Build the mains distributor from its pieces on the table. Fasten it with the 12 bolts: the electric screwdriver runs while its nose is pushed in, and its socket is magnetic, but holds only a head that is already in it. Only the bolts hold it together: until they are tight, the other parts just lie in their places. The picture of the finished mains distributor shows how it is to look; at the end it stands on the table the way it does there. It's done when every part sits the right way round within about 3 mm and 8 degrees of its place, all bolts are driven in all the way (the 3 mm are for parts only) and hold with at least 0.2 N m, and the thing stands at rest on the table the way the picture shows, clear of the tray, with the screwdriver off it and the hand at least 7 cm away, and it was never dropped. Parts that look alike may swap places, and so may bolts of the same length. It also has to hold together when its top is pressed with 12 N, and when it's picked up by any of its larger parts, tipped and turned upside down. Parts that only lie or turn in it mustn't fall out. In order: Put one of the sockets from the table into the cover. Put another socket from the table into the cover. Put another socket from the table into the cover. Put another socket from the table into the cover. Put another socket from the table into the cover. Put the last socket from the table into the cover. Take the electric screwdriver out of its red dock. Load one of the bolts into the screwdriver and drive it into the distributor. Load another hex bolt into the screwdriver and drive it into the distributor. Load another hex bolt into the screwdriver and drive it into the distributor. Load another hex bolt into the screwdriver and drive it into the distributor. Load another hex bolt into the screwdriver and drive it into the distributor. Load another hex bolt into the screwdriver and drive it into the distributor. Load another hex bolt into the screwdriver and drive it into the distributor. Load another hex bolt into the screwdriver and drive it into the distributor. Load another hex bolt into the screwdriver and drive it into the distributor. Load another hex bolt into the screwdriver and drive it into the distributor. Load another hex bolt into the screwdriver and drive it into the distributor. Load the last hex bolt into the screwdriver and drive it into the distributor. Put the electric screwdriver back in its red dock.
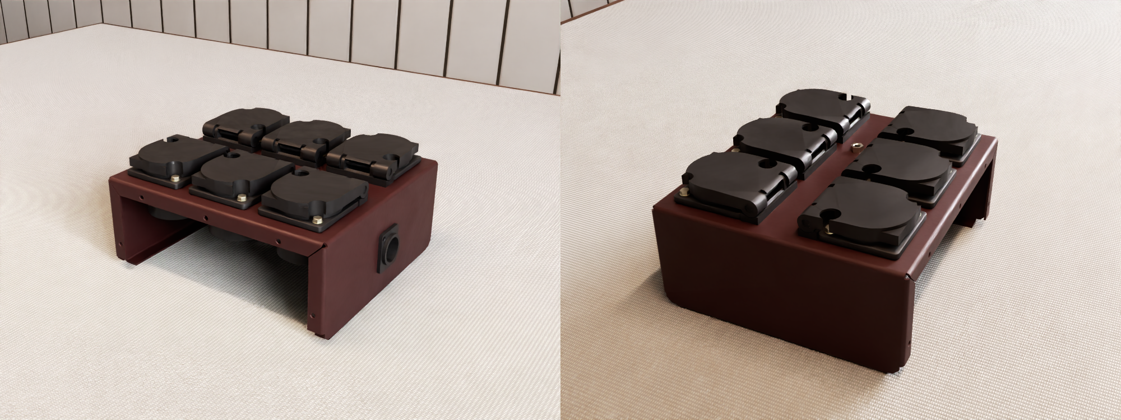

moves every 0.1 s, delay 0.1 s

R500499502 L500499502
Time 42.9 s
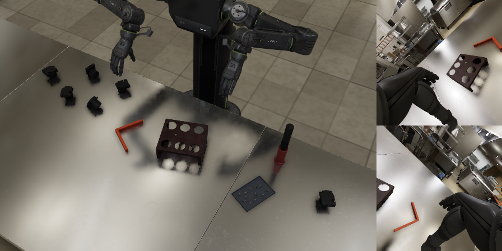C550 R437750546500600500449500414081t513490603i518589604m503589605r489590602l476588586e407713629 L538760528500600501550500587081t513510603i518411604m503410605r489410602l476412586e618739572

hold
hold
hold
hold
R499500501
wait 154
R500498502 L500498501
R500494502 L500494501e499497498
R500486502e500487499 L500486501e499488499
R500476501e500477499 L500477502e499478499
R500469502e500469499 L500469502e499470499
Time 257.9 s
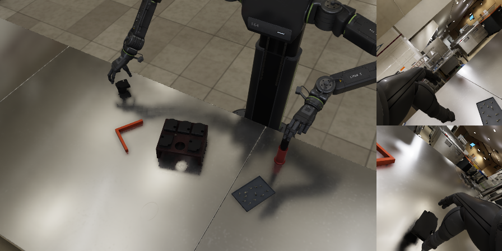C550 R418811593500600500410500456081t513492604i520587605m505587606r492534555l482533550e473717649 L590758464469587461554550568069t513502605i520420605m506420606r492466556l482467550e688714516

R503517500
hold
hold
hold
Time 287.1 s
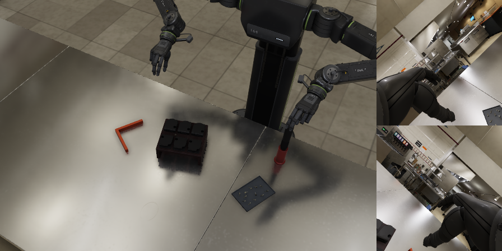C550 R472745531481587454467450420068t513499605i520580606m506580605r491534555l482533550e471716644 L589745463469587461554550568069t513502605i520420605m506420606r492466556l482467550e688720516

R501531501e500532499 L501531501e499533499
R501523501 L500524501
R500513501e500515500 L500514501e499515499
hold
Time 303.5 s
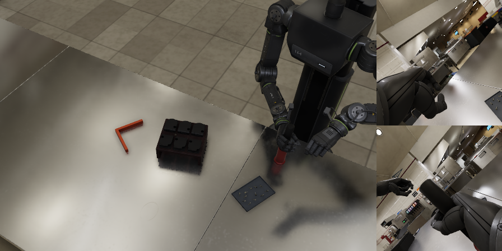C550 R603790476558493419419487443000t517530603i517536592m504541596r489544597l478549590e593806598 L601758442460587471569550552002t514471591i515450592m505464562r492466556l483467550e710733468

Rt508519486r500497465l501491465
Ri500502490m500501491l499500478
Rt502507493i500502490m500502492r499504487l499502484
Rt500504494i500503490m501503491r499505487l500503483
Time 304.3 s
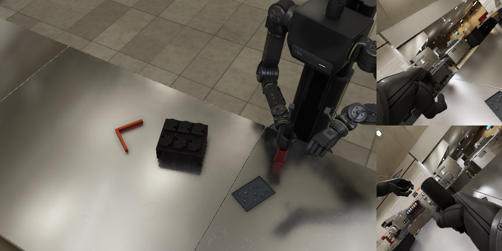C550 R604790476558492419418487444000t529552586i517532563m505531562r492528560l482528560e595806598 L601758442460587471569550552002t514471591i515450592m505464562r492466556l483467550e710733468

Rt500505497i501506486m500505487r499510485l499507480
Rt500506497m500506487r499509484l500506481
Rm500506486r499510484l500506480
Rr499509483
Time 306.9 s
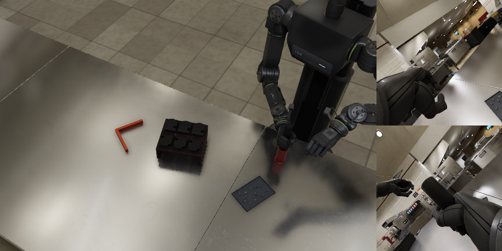C550 R604790475558491419419486443000t529554586i517531561m505529560r493525557l483524556e596806598 L601758442460587471569550552002t514471591i515450592m505464562r492466556l483467550e710733468

Rt498510494
Ri500506482
hold
Rl498510480
hold
hold
Rr499511481
Rl499511480
hold
Rr499511482
hold
hold
Rt499510493
hold
hold
hold
hold
hold
Rl499511481
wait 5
Rt498510494l498510481
hold
Rr498511483
hold
hold
hold
Ri501506481
hold
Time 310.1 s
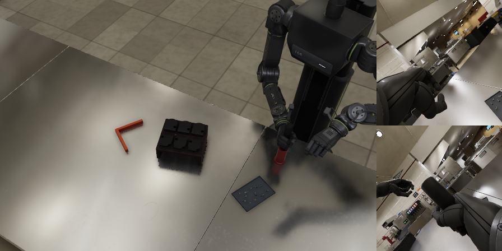C550 R604790475558491419419486443000t529553587i516530561m505529560r492525557l483524556e596806598 L601758442460587471569550552002t514471591i515450592m505464562r492466556l483467550e710733468

hold
Rr499511483
hold
Rt499511493
Ri501506482
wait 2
R499497503t498511492i501507483
R499490503
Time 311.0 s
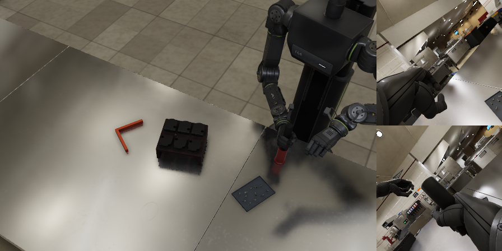C550 R604790475558491419419486443000t530553587i517529560m505529560r493525557l483524556e596806598 L601758442460587471569550552002t514471591i515450592m505464562r492466556l483467550e710733468

R499478503
R500465502
R501456501m500506482
R501452500501500501500t497510493i500507483
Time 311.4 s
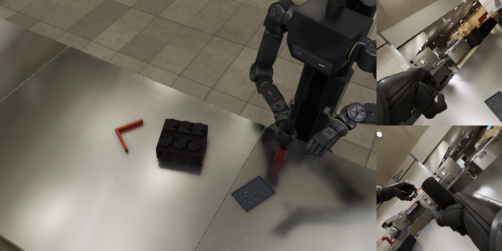C550 R603782476557492418418487444000t530553587i517529560m505529560r493525557l483524556e587805597 L601758442460587471569550552002t514471591i515450592m505464562r492466556l483467550e710733468

R500451501
R499449501
R496447501501500499500e468480476
R488447500501502497500e470478476
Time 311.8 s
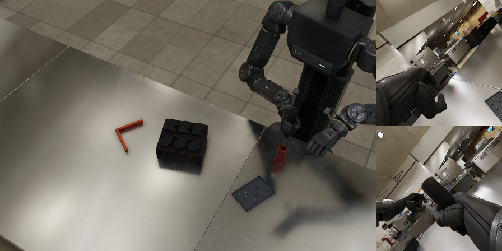C550 R603766476557493418418487444000t529554586i516529560m504529560r493525557l483524556e574800591 L601758442460587471569550552002t514471591i515450592m505464562r492466556l483467550e710733468

R475452499501504493500l499511481
R458465497501506489500i501507484
R445478496501508485500e485490497
R437487495501510483500
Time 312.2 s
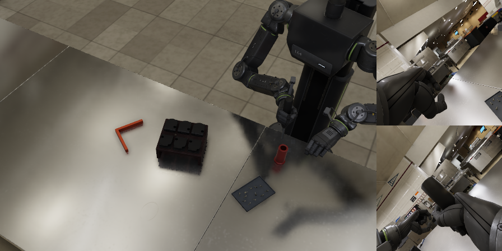C550 R594752474553489416415495448000t529554586i516529560m504529560r493525557l483524556e565793584 L601758442460587471569550552002t514471591i515450592m505464562r492466556l483467550e710733468

R435492495501511483500t499510494e490494500
R435495495501511483500
R435497495501511482500e491494498
R435500495502511482500m500508483
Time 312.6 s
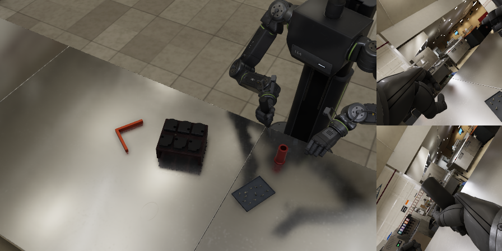C550 R572749472540481410410513457000t529553587i516530560m505528559r493525557l483524556e562791585 L601758442460587471569550552002t514471591i515450592m505464562r492466556l483467550e710733468

R435502495502511482500e491492496
R435503495502511482500
R435503495502512482500m500508484e491490492
R435505495502512482500
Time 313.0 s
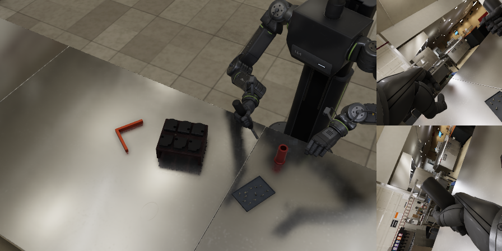C550 R550750470524475406411533468000t529553587i516530560m505528559r493525557l483524556e559789584 L601758442460587471569550552002t514471591i515450592m505464562r492466556l483467550e710733468

R435508495502511481500l498510482
R435511495502511482500e492487488
R438517495502511482500i501507485
R444527495502510484500m500508485
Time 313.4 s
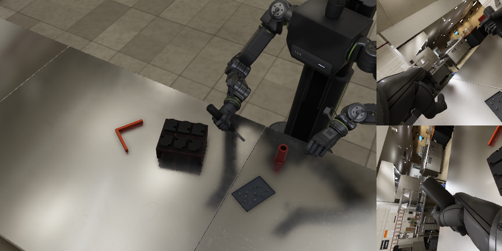C550 R528752467508474404417551479000t529553587i516530560m505528559r493525557l482524556e556785581 L601758442460587471569550552002t514471591i515450592m505464562r492466556l483467550e710733468

R455537496502508487500t498510493e501495492
R469545498502506491500
R481545501501504494500
R491538501r499511484
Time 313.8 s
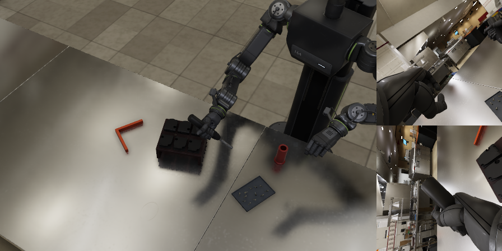C550 R513765466496474403423563487000t529554587i516530560m505528559r493525557l482524556e555783578 L601758442460587471569550552002t514471591i515450592m505464562r492466556l483467550e710733468

R497527501
Rm500508486
R500506502
Rl499511482
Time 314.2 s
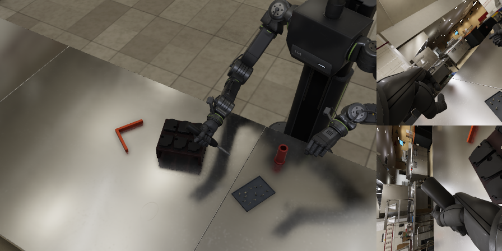C550 R511773466494474403424564488000t529554587i516530560m505528560r493525557l482524556e559786578 L601758442460587471569550552002t514471591i515450592m505464562r492466556l483467550e710733468

hold
R501499501501500499500
hold
hold
Rm500509486
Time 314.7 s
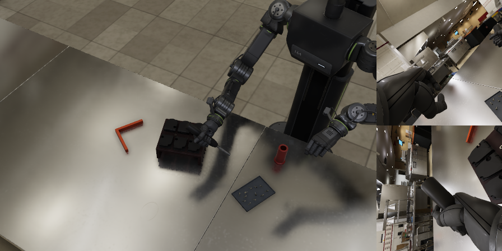C550 R511774466494475403425565488000t529554587i516530560m505528560r493525557l483524556e559786578 L601758442460587471569550552002t514471591i515450592m505464562r492466556l483467550e710733468

R500498502
Rm500509487r498511484
hold
hold
hold
hold
hold
hold
Rl498510482
Rt499509494
Rr499511484
hold
hold
hold
Ri501507486
hold
Rl499511482
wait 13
Ri501507485
Rl498510482
hold
hold
hold
hold
hold
Rr499512485
hold
hold
hold
Rl499511482
Rr499511484
hold
hold
hold
Rt499509494
Le498505499
Re497498500 Le498511500
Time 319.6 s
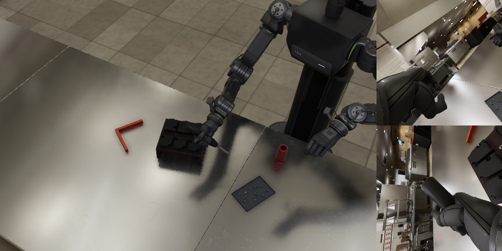C550 R511774466494475403425565488000t530554586i517530560m505528560r493525557l483524556e559786578 L601758442460587471569550552002t514471591i515450592m505464562r492466556l483467550e710733468

Le498517500
Le497519500
Le497522501
Rr498511484 Le496525501
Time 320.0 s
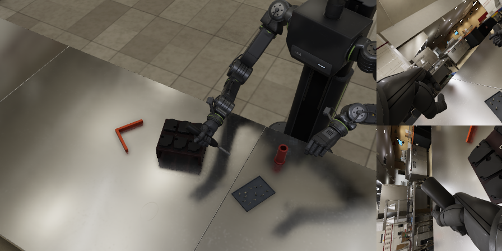C550 R511774466494475403425565488000t530554586i517530560m505528560r493525557l483524556e558786578 L601758442460587471569550552002t514471591i515450592m505464562r492466556l483467550e710737468

Le495528502
Rl498510482 Le493532503
Le490537505
L500499502e487542507
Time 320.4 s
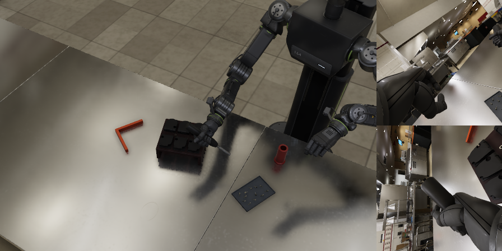C550 R511774466494475403425565488000t530554586i517530560m505528560r492525557l483524556e558786579 L601758442460587471569550552002t514471591i515450592m505464562r492466556l483467550e709745469

Le482548509
Le477554512
L501499501e476549513
Rr499511483
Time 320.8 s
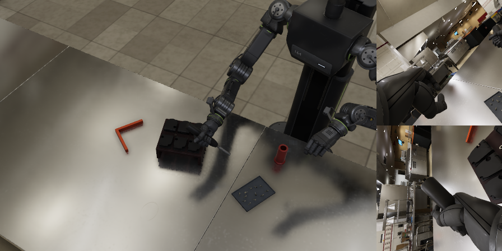C550 R511774466494475403425565488000t530554586i517530560m505528560r492525557l482524556e558786579 L600758442460587471570550552002t514471591i515450592m505464562r492466556l483467550e704760472

L501499501
hold
hold
hold
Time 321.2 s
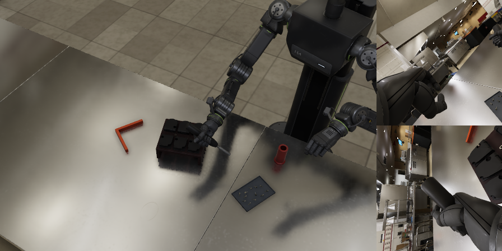C550 R511774466494475403425565488000t530554586i517530560m505528560r493525557l482524556e558786579 L601758442460587471569550552002t514471591i515450592m505464562r492466556l483467550e701767474

hold
Rl499511482
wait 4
L500500502
L497506503501499499500
L493515504503499498500
L488528506506498496500
L483540507508496494500i500501500
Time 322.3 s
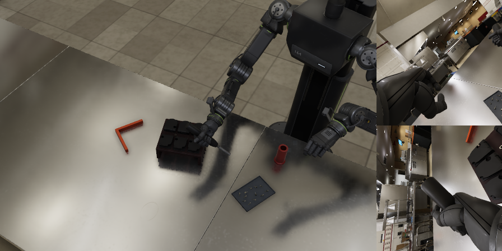C550 R511774466494475403425565488000t530554586i517530560m505528560r493525557l483524556e558786579 L600760442461587472570548553002t514471591i515450592m505464562r492466556l483467550e700768474

L479550508511495493500
L476556508512495492500
Rt498509494 L475559508512495492500
L475560509512495491500
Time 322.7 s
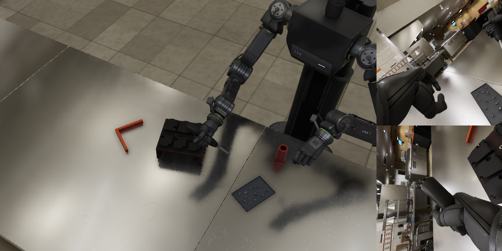C550 R511774466494475403425565488000t530554586i517530560m505528560r493525557l483524556e558786579 L594776444468593480570537561001t514471591i515451592m505464562r492466556l483467550e692775476

L474560510512495491500
L474560510512495491500
Rl498510483 L474561510512495492500
L475561510512495492500
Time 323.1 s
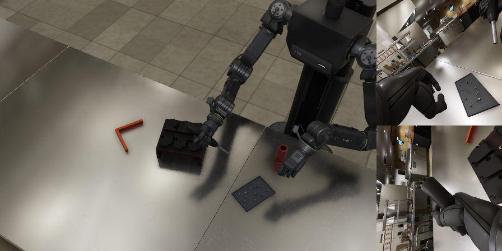C550 R511774466494475403425565488000t529554586i517530560m505528560r493525557l483524556e558786579 L585797447479598493569520569001t514471591i515451592m505464562r492466556l483467550e681782480

L477559509511495492500
L480555508510495493500
L487544505507497495500
L493532503
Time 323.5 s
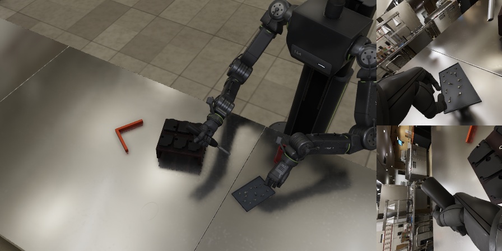C550 R511774466494475403425565488000t529554586i517530560m505528560r493525557l482524556e558786579 L577817450488599505566504575001t514471591i515451592m505464562r492466556l483467550e670787485

L498518501501499499500
hold
Rt499509494m499509487
hold
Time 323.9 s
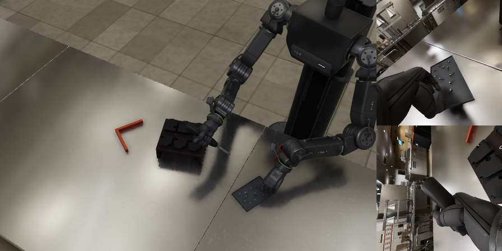C550 R511774466494475403425565488000t529554586i517530560m505528560r493525557l482524556e558786579 L576826451491599509565499576001t514471591i515451592m505464562r492466556l483467550e667789487

Rl499511482
hold
Rr499511484
hold
Rm500508487
hold
hold
Rl498510482
Rm500508487
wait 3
Rm501508487
hold
Rl499511482
hold
hold
L500500501
Rm500508487 L497501504500499501500
L494503507
Rt498509494 L493504508500498501500
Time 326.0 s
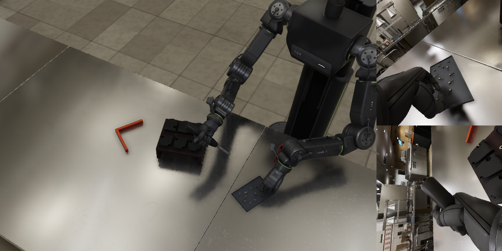C550 R511774466494475403425565488000t530554586i517530560m505528560r493525557l483524556e558786579 L575826451490599508564500576001t514471591i515451592m505464562r492466556l483467550e667789487

Rm499508487 L494506507
L496507505
Rr498511484 L498507503500499500500
L499505502
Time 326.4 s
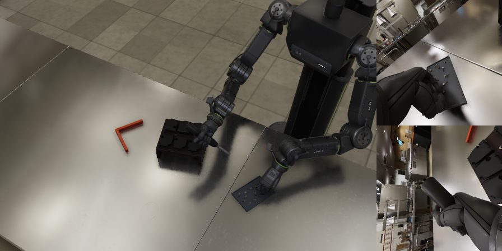C550 R511774466494475403425565488000t529554586i516530560m504528560r493525557l483524556e558786579 L573828453490599508563500577001t514471591i515451592m505464562r492466556l483467550e665790489

Rl498510482 L500504501
hold
L501502501
Lt500499500
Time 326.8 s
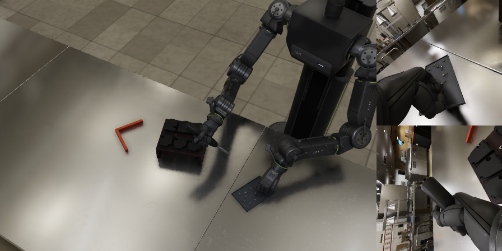C550 R511774466494475403425565488000t529554586i516530560m504528560r492525557l482524556e558786579 L573830453490599508563500578001t514471590i515451592m505464562r492466556l483467550e665791490

Rm500508487
hold
Rr499511484
Rt499509494 Lt501500500
Rm501508486l499511482
hold
Lt500500501
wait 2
Lt500499501i500502501
Rm500508487 Lt500496500i501505500
hold
Lt500496500i501505500
